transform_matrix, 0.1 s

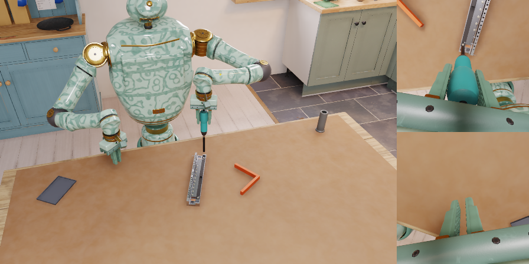R 380 -227 117, 1 0 -100, 64 -77 0, 11. L 360 166 231, 1 -1 -100, -34 -94 0, 37. Base. Camera 1577 -175 1108, -78 20 -60, 26 97 -1
right matrix: 0.766 0.642 0.008 0.380 0.642 -0.766 0.001 -0.227 0.006 0.004 -1.000 0.117; gripper: 0.011
left matrix: 0.939 -0.345 0.011 0.360 -0.345 -0.939 -0.005 0.166 0.012 0.001 -1.000 0.231; gripper: 0.037
base: 0.000 0.000 0.000

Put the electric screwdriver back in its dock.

left matrix: 0.939 -0.345 0.010 0.360 -0.345 -0.939 -0.005 0.166 0.011 0.001 -1.000 0.232; gripper: 0.027
